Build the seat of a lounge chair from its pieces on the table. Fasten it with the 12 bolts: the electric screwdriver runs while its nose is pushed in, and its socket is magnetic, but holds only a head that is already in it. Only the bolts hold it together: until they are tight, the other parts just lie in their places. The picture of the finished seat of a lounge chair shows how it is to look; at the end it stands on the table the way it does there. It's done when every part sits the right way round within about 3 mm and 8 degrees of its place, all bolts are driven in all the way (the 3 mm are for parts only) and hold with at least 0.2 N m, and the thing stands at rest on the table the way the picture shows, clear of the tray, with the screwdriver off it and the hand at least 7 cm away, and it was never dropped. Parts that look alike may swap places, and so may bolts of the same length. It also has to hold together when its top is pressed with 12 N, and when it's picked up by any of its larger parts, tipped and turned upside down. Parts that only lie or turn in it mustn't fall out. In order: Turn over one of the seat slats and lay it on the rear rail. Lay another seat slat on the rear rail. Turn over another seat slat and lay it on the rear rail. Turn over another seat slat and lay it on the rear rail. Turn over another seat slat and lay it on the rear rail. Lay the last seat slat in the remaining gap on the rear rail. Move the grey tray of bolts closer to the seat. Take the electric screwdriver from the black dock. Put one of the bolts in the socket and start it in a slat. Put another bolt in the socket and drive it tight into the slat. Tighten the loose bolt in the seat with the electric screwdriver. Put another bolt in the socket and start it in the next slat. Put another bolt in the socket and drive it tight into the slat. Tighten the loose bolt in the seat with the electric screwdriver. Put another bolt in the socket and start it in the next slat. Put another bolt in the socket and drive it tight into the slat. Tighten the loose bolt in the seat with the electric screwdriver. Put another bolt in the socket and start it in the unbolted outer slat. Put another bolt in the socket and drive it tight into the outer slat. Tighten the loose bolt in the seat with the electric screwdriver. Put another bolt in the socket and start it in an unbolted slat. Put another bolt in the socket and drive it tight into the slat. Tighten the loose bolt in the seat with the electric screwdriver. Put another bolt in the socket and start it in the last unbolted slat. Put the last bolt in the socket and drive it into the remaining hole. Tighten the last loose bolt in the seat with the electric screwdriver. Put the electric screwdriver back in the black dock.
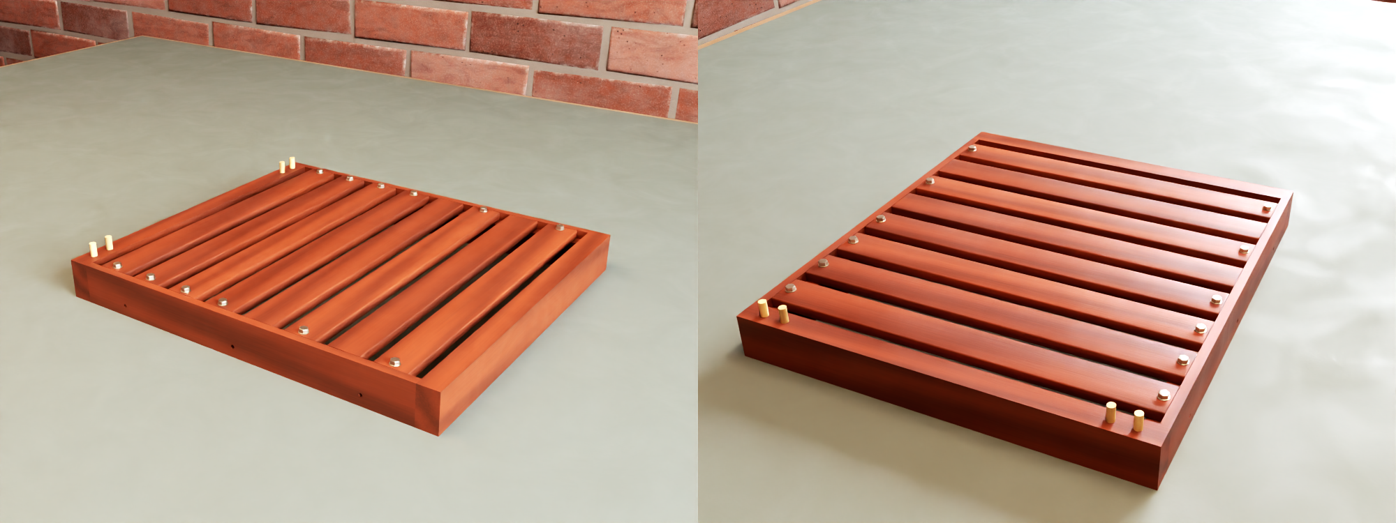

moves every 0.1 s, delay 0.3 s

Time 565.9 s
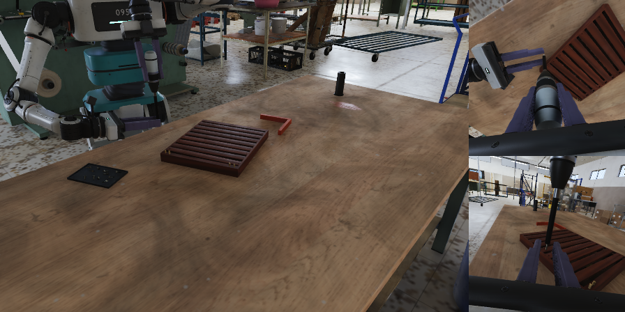C528 R440615525586510549550499413022e321602537 L440579523517594472587499549037e492522582

R492500494503500504500 L502491503500498500500
R490501491506501508489 L506491506500496500500
R490502489510503513500 L512493512500492500500
R490503487513505518500 L517496518500488500500
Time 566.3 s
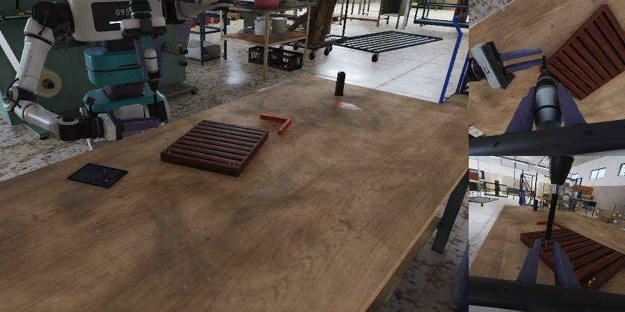C528 R438616524586511550550501413022e321602537 L440577523517594472587499549037e492522582

R492504485517506523500 L524501525500484500500
R495505484520508526500 L529506530500481500500
R496505484522511528500 L532510534501479500500e519494523
R495505484522513529500 L533511536501477499500e518490526
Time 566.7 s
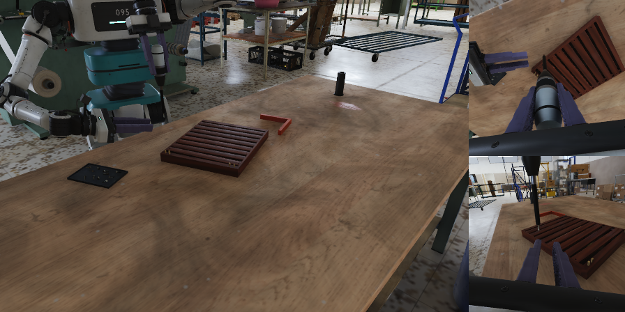C528 R434617519585522548542526413019e317597533 L446575529521594474579500561037e495520585

R494506484521514529500 L533509536500477499500
R495506484520516528500 L533510535500477500500
R495505483519518527500 L532510533501478500500
R495505483518520527500 L529512532501480500500
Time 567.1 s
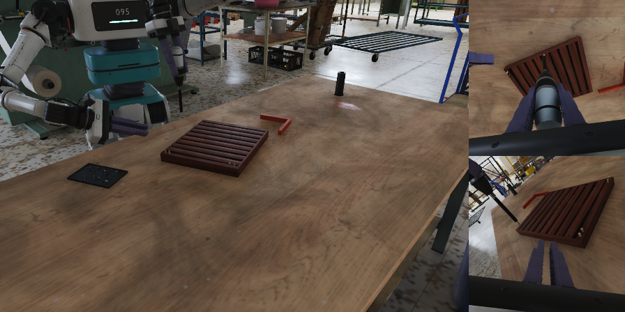C528 R431619512579543544508564424011e315588524 L460580544528594482555499584037e504518595

R494506483517522527500 L522513526500485500500e513505523
R494505484516523526500 L516513520500489500500
R494504484515524525500 L510512513501493500500
R495504484514526525500 L505511506501496500500
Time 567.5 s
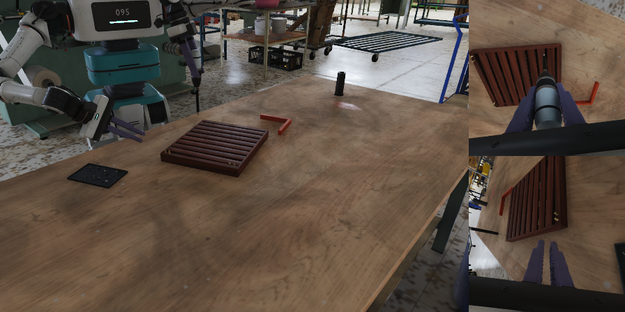C528 R429621505569562538460576449011e318580517 L474585558532594492526500596037e512522608

R495504484513528524500 L501507502
R494505484511529523500 L500504501
R493504484510529522500
R494503483508530521500
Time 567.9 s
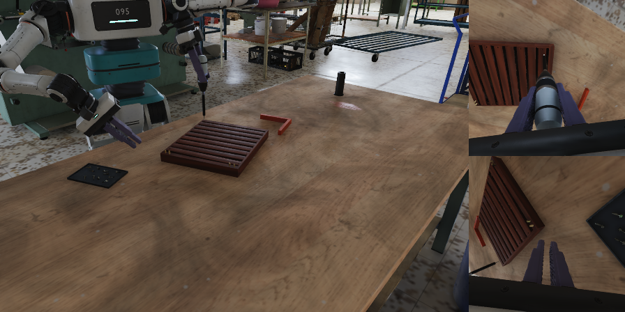C528 R427623498554578530421560488011e322572511 L477591563533594495517499599037e515524613

R494503483506532520500
R493503483505533520500
R493503484504533519500
R494503484502534518500
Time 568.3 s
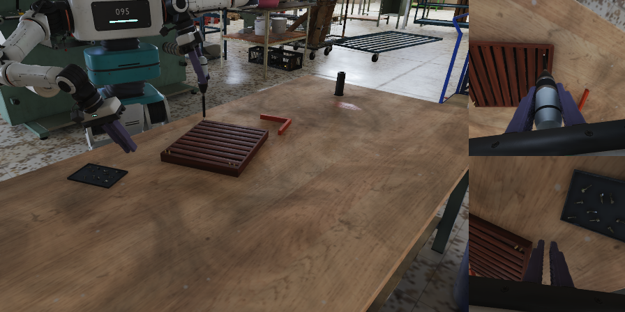C528 R424625490538590520411530533011e329566508 L477592563533594495517499598037e515525613

R494502483500534517500
R494503483498533515500
R494505486497530513500
R495508488497526511500
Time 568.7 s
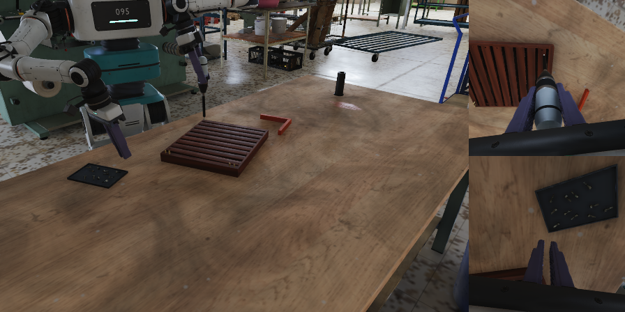C528 R422626483519598510434505575011e338562506 L477592563533594495517499598037e515525613

R496509491498519508500
R497509494498512505500
R499507497498506503500 L499499500
R500506499499503501500
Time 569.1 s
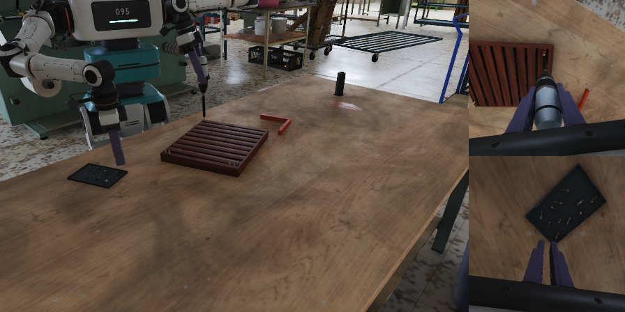C528 R419629477503600502471499596011e347560506 L477592563533594495517499598037e515525613

R500504500
hold
hold
hold
